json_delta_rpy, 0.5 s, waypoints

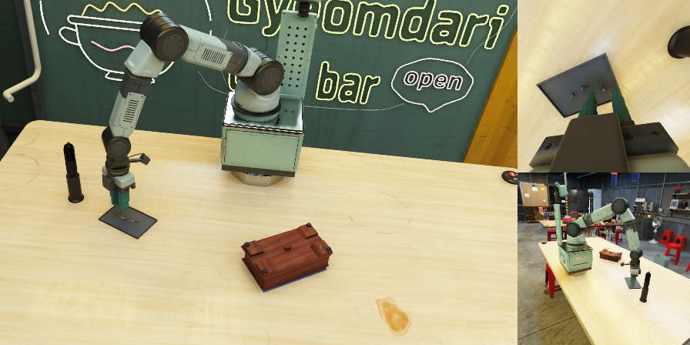R 283 -411 797, 2 -1 -100, -62 -78 -1, 30. Camera 1511 -35 1917, -79 2 -61, -4 99 9

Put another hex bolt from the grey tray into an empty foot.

{"arm": {"position": {"x": -4.3, "y": 4.3, "z": -6.5}, "rotation": {"roll": -0.4, "pitch": -0.6, "yaw": -0.5}, "grip": 0.32}}
